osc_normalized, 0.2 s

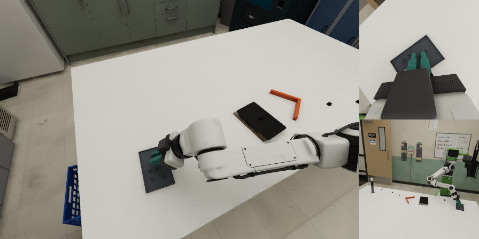R 744 140 45, 35 54 -76, 84 -55 0, 13. Base. Head -25 52. Camera 510 163 536, 56 -26 -79, -42 -91 0

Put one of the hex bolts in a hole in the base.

[0.004, 0.009, -0.067, 0.136, -0.085, 0.000, 0.73, 0.000, 0.000, 0.000, 0.000, 0.000]
